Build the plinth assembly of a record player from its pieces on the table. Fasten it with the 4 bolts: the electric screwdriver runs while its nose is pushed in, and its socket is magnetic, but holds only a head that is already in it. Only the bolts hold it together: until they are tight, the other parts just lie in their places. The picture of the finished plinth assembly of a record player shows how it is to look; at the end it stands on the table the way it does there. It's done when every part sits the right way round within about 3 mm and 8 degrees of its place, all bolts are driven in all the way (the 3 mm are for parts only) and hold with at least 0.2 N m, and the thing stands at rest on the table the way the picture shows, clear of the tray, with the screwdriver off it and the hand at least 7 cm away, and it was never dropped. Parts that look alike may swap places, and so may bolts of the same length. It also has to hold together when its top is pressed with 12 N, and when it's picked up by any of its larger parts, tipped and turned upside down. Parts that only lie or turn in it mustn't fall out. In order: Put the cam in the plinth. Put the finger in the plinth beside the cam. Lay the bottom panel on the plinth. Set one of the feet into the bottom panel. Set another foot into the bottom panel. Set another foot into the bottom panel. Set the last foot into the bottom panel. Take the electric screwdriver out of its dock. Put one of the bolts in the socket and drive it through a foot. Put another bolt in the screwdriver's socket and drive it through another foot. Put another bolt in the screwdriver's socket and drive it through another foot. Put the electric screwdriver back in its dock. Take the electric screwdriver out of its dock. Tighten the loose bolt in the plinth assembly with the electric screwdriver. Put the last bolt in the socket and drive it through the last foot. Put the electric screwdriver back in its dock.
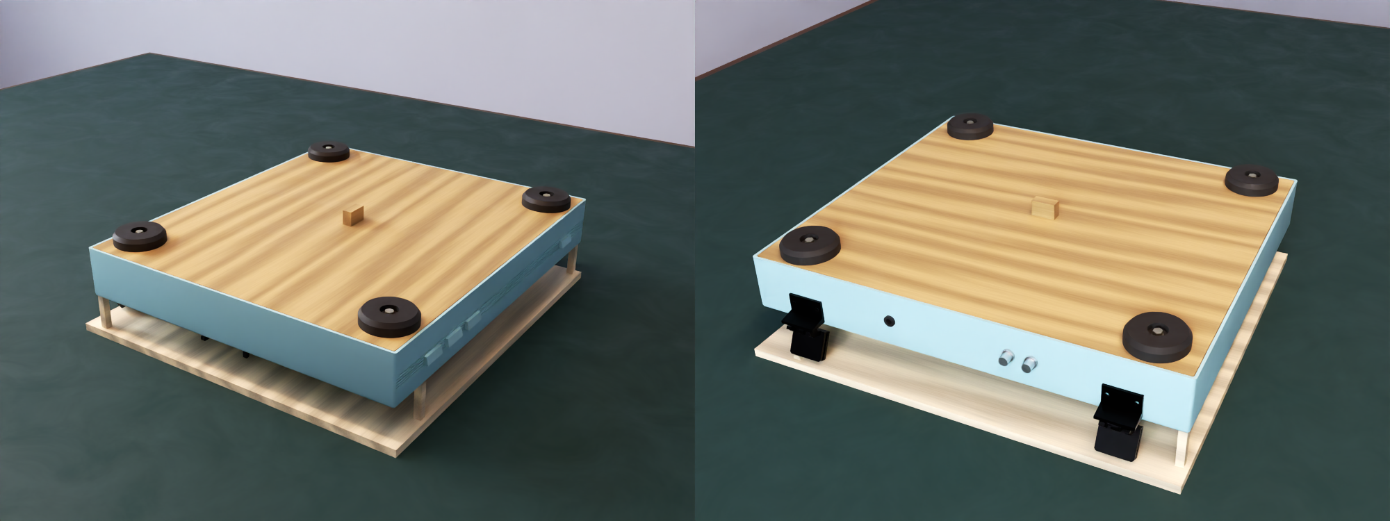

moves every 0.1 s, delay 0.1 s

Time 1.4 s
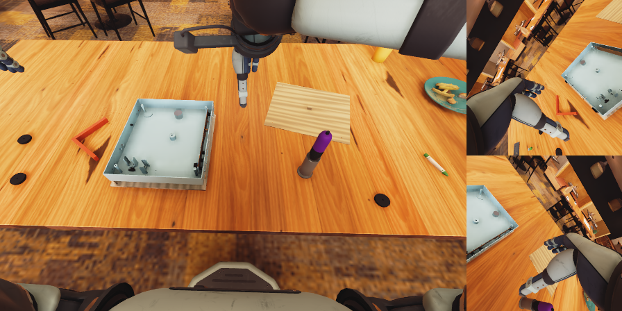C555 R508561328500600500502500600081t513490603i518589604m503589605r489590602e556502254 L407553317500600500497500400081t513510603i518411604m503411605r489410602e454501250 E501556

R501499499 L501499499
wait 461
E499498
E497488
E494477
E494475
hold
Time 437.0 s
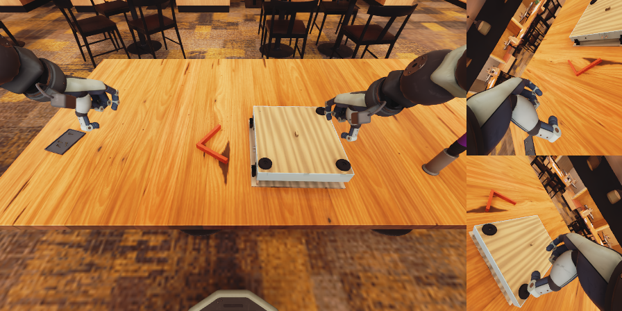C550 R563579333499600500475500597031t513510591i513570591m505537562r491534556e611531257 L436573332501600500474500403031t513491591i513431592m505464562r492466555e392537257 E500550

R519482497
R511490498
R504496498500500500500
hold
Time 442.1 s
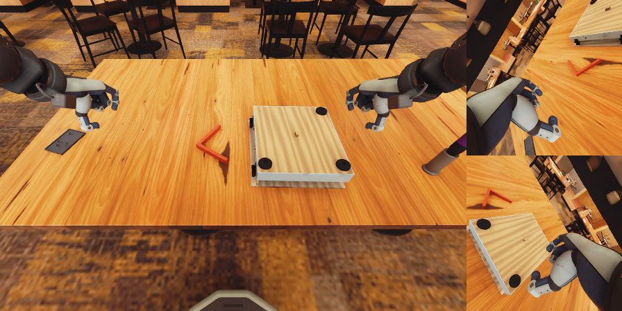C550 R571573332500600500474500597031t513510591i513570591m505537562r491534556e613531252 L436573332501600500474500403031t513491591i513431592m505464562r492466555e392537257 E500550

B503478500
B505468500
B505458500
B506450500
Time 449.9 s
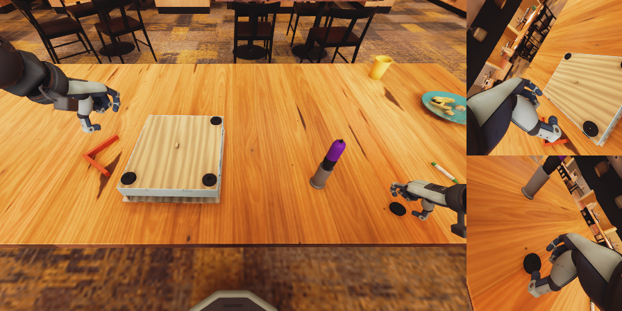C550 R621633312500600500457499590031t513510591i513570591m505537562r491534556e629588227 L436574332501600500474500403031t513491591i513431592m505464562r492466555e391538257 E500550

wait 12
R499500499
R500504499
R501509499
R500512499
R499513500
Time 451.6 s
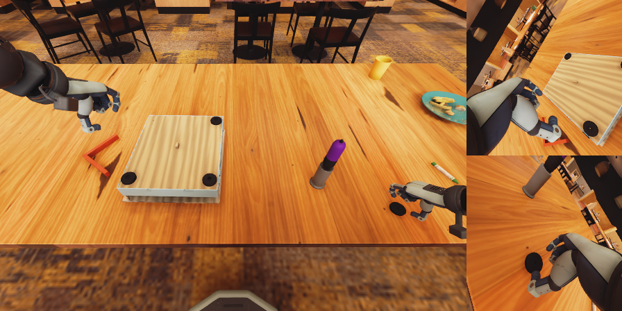C550 R621634312500600500457499590031t513510591i513570591m505537562r491534556e629588226 L436574332501600500474500403031t513491591i513431592m505464562r492466555e391538257 E500550

R499511500500500499500
R500509499
R500505499
hold
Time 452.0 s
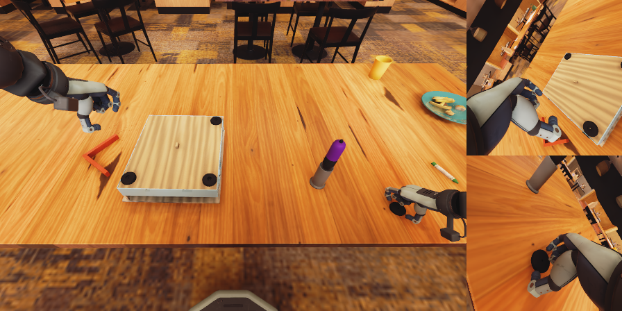C550 R621639312500600500457500590031t513510591i513570591m505537562r491534556e629589226 L436574332501600500474500403031t513491591i513431592m505464562r492466555e391538257 E500550

hold
Rt500502500i500498500
Rt501506500i501494500
Rt501509500i501491500
Rt501505500i501490500
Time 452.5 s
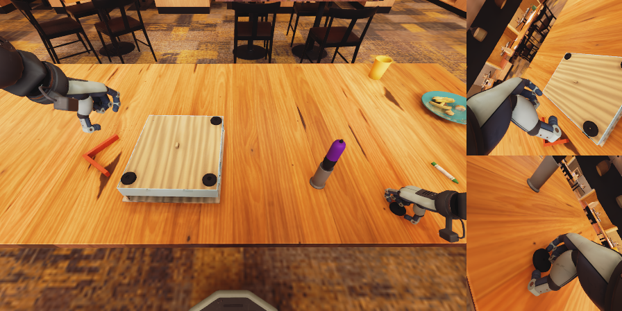C550 R622640312500600500457500591026t513513591i513566591m505537562r491534556e629589226 L436574332501600500474500403031t513491591i513431592m505464562r492466555e391538257 E500550

Rt500501500i500499500
Ri500498499r500500499
Rt500504499i501497498m500500497r500500497
hold
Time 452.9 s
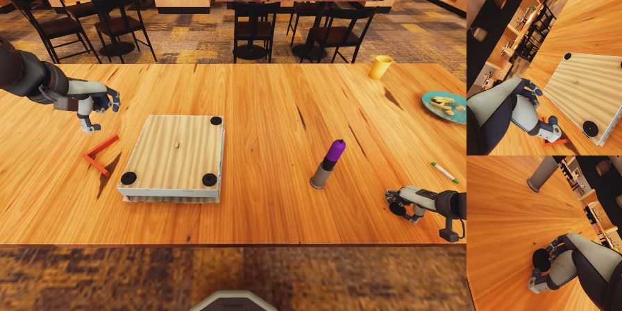C550 R622640312500600500457500591024t513514591i513564591m505537562r491534555e629589226 L436574332501600500474500403031t513491591i513431592m505464562r492466555e391538257 E500550

Rt500505499i501495499
Rt500505499m500500497r500500498
Rr500500498
Rm500500497r500500498
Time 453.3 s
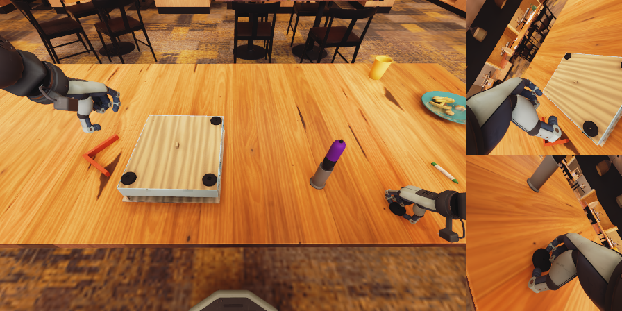C550 R622640312500600500457500591023t513515591i514563591m505537558r491534552e629589226 L436574332501600500474500403031t513491591i513431592m505464562r492466555e391538257 E500550

Rm500500497r500500498
Rr500500498
Rm500500498r500501498
Rm500500498r500501498
Rm500501498r500501498
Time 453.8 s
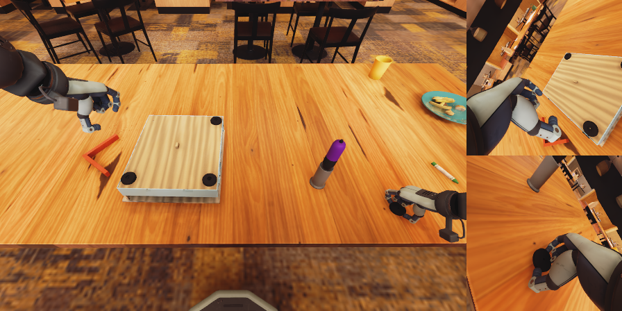C550 R622640312500600500457500591023t513515591i514563591m505537554r491535549e629589226 L436574332501600500474500403031t513491591i513431592m505464562r492466555e391538257 E500550

hold
Rr500501499
Rt501505499i500495499r500501499
hold
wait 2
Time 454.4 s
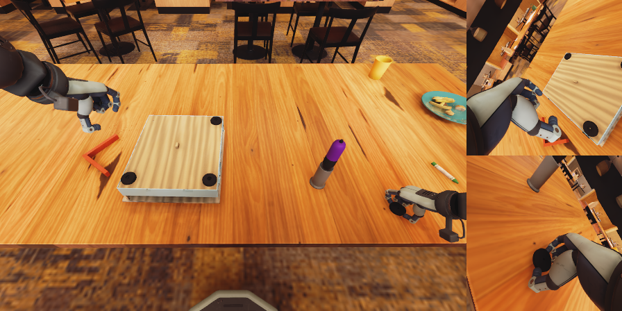C550 R622640312500600500457500591023t514515591i513563591m505538553r491536547e629589226 L436574332501600500474500403031t513491591i513431592m505464562r492466555e391538257 E500550

hold
hold
hold
hold
hold
hold
hold
hold
hold
hold
hold
hold
hold
hold
hold
hold
Rt500504499
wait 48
R499495499 L500500499500500499500
R499487500 L501499500500500498500
R498475500499500501500 L502499501501500496500
R496464501498501502500 L503498501501500494500
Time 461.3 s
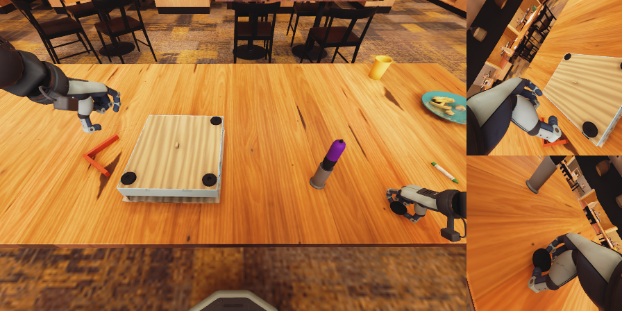C550 R621638312500600500458500591023t514515591i513563591m505538553r491536547e629588226 L436574333502600500474501403031t513491591i513431592m505464562r492466555e391538257 E500550

R489457503497503503500 L505498502501501491500
R482455505495504504500 L507497503501501489500
R477455507493505506500 L507497504501501488500
R475455507492506507500 L508497504502500488500
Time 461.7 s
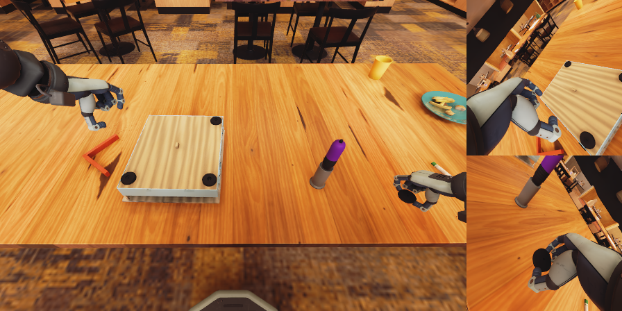C550 R617622313496600496461502592023t514515591i513563591m505538553r491536547e630582231 L439573334514599501474505404031t513491591i513431592m505464562r492466555e389541257 E500550

R474456507492506507500i501494498 L509498504502500488500
R474458508492506507500 L509498504502501488500
R472460508492507508500 L509497504501501488500
R470462509491507509500 L509497504501501487500
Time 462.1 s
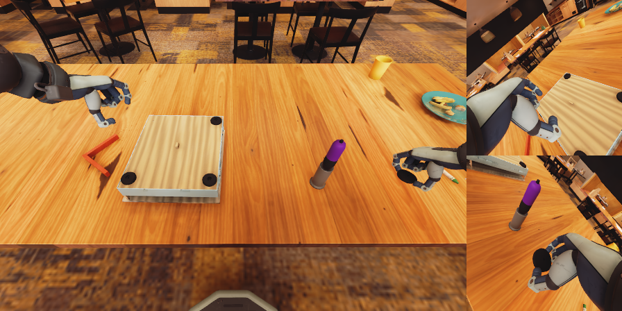C550 R606603316485598485468510594023t514515591i514563591m505538553r491536547e630568241 L443572336530595504474512404031t513491591i513431592m505464562r492466555e387545256 E500550

R469463509491507509500i501495499e488463519 L509497504502501487500
R469464508490508509500e486461516 L508497504502500488500
R468464508490508509500e483460513 L508497504502500488500
R465465509490508510500e480462513 L510497504502501487500
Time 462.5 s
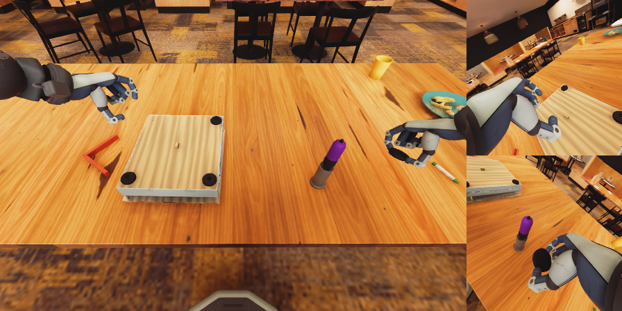C550 R593587320471592474477519595023t514515591i514563591m505538553r491536547e625552248 L448571338547588505476518405031t513491591i513431592m505464562r492466555e385550256 E500550

R464466510490509510500e479466513 L510498504501501487500
R463468511490509510500 L510498503501501488500
R463471511489509510500 L509498503502501488500
R463473510488509511500e479482518 L509498503502500488500
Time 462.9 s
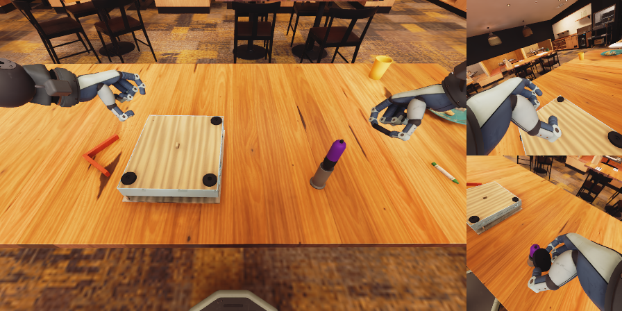C550 R578573324455582466485531594023t514515591i514563591m505538553r491536547e617538254 L453569340562578506479524405031t513491591i513431592m505464562r492466555e383554256 E500550

R462474511489509512500 L509497504502500488500
R461476512489510511500 L510497504502501487500
R461479512488510511500 L510498504501501487500
R462481511488510512500 L510499504501501488500
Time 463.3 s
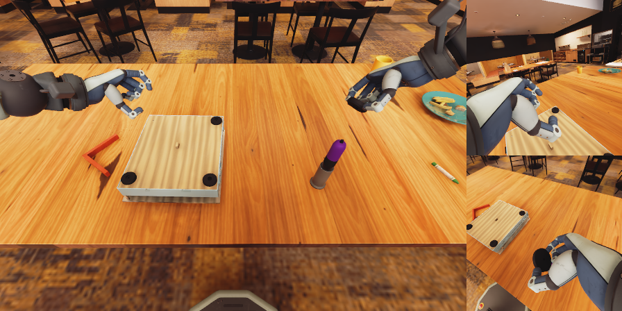C550 R561562329438567460492545589023t514515591i514563591m505538553r491536547e608531262 L457568343575566507483530406031t513491591i513431592m505464562r492466555e382559256 E500550

R463485510488510512500 L510498504502501488500
R462487510489510511500 L511498504502500488500
R461490510489510511500 L511498504501500488500
R461492509488510512500 L511498504501501487500
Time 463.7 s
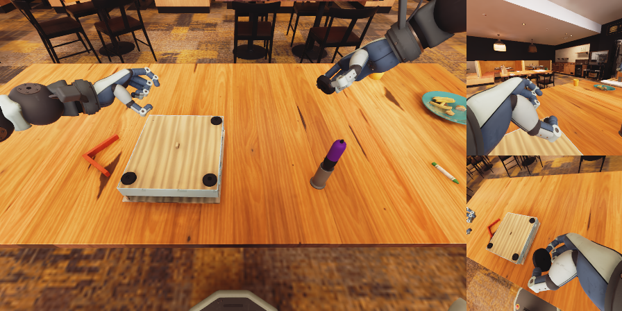C550 R544554334423549460496559580023t514515591i514563591m505538553r491536547e603532270 L462567345586551507488534407031t513491591i513431592m505464562r492466555e382562257 E500550

R461495509488510512500 L511497504502501487500
R461498509488509511500 L510498504502500488500
R461501509489510511500 L511498504502500488500
R460503509489510511500 L511498504501501488500
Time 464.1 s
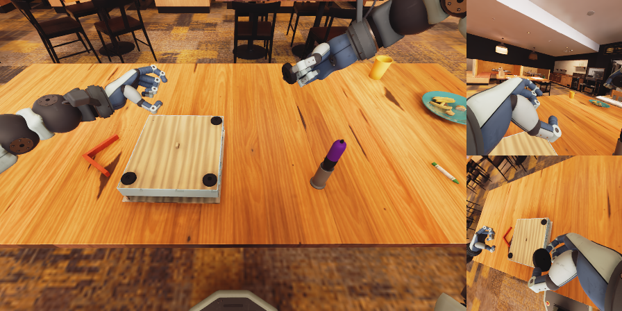C550 R526552338411529464495572569023t514515591i514563591m505538553r491536547e601537278 L466566347593535507493538408031t513491591i513431592m505464562r492466555e383565260 E500550

R460506509488510512500 L513498504501501489500
R461510510488510512500 L515499504501500491500
R462516509488510511500 L517500503501500493500
R462521508488510511500 L519500501501500496500
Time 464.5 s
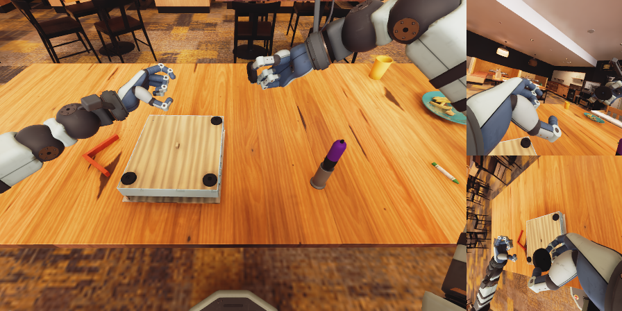C550 R509554343404508475492582557023t514515591i514563591m505538553r491536547e598546286 L472565349598520507499540408031t513491591i513431592m505464562r492466555e385567265 E500550

R463524508489509511500 L519501500501500498500
R466525508490509510500 L519502500
R473522506492507508500 L516503500
R481516504494505506500 L512502499
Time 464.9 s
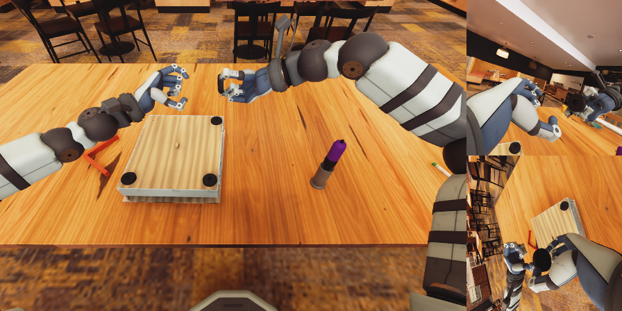C550 R493563348401490488486589544023t514515591i514563591m505538553r491536547e593557293 L479565350599515507500541409031t513491591i513431592m505464562r492466555e388567270 E500550

R490508501497503503500 L507500498
R497503499
hold
hold
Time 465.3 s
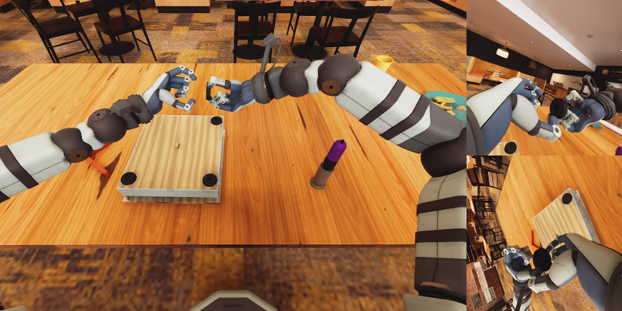C550 R488567349401484494483590540023t514515591i514563591m505538553r491536547e591561295 L483566350599515507500541409031t513491591i513431592m505464562r492466555e389567272 E500550

hold
hold
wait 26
L504500499501500500500e502504504
L509501499502501500500
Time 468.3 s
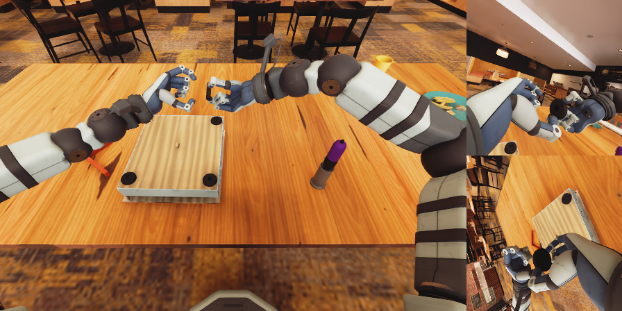C550 R488567349401484494483590540023t514515591i514563591m505538553r491536547e591561295 L483566350599515507500541409031t513491591i513431592m505464562r492466555e389567272 E500550

L514502499503501500500
L516502500504500500500
L516503500504500501500
L513502499504500500500
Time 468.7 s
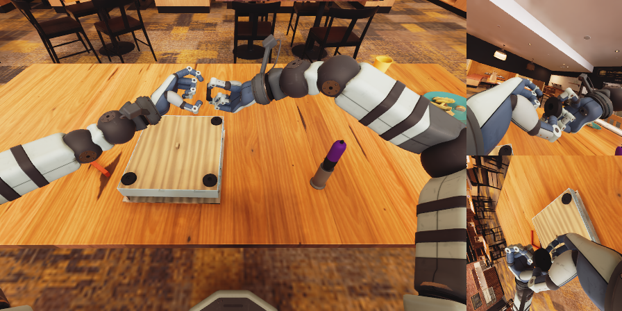C550 R488568349401484494483590540023t514515591i514563591m505538553r491536547e591561295 L488567350599515507499544410031t513491591i513431592m505464562r492466555e391568275 E500550

L508501498
R500499499 L504500498501500500500
hold
Lt500499500
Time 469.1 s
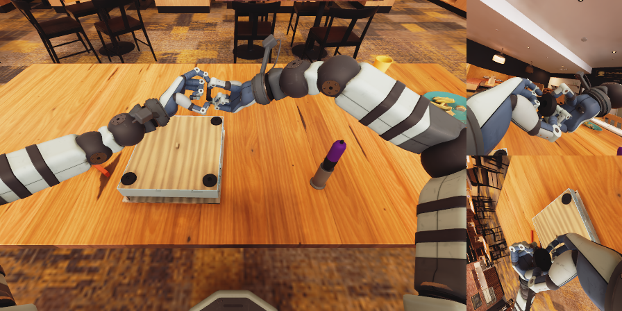C550 R488568349401484494483590540023t514515591i514563591m505538553r491536547e591561295 L491568350599515507499548412031t513491591i513431592m505464562r492466555e393569277 E500550

L500499499t500496500i500504500
Lt501492500i501507500
Lt501490500i501510500
Lt501496500i501505500
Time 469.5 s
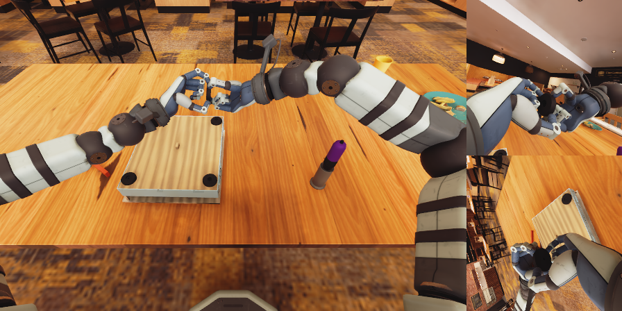C550 R488568349401484494483590540023t514515591i514563591m505538553r491536547e591561295 L491568350599515507499548412024t513486591i513435592m505464562r492466555e393569277 E500550

Lt500502499i500501499
Lt500499499i501503498m500500499r500500499
Lt500497499i501505498m500500497r500500497
Lt500496499
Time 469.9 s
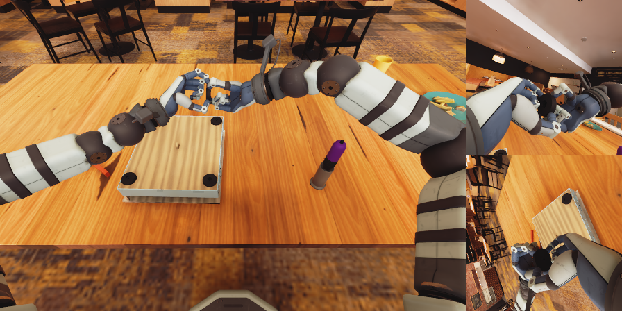C550 R488568349401484494483590540023t513515591i514563591m505538553r491536547e591561295 L491568350599515507499548412024t513486591i514436591m505464562r492466555e393569277 E500550

Lt500496499m500500497
Rt501504500 Lt500495499i500505499m500500497r500500498
Lr500500498
Lm500500497r500500498
Lr500500498
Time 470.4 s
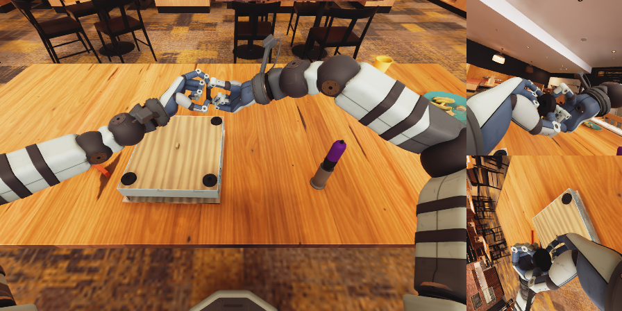C550 R488568349401484494483590540023t514515591i514563591m505538553r491536547e591561295 L491568350599515507499548412022t513485590i513437591m505464557r492466551e393569278 E500550

Rt501505499 Lm500500497r500500498
Lr500500498
Lr500499498
Lm500499499
Lt501496499m500499499
Lr500499499
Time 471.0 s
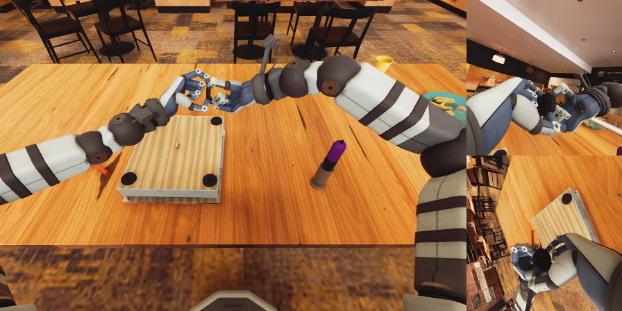C550 R488568349401484494483590540023t514515591i514563591m505538553r491536547e591561295 L491568350599515507499548412023t513485590i513437591m505463554r492465548e393569277 E500550

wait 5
Li501506499
hold
hold
Lt500496499
hold
hold
hold
